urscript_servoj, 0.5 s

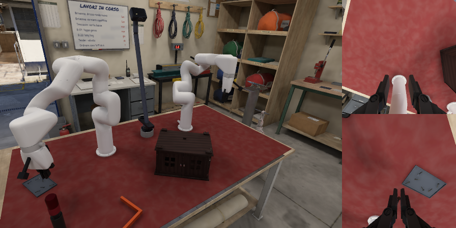R joints -61 -4 4 138 2 52 -24, 270 -653 134, -3 9 -100, -58 -81 -5, 6. L joints 30 -55 -35 132 -29 97 35, 299 470 330, 0 0 -100, 50 -86 0, 40. Camera 1111 -556 762, -74 52 -42, 55 83 5
servoj([-1.0648, -0.0770, 0.0615, 2.4005, 0.0332, 0.9146, -0.4124]) # right
rq_move(238) # right
servoj([0.5290, -0.9628, -0.6168, 2.3055, -0.5018, 1.6845, 0.6068]) # left
rq_move(142) # left

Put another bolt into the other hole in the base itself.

servoj([-0.9317, -0.0490, 0.1457, 2.1726, 0.1464, 1.2306, -0.5816]) # right
rq_move(254) # right
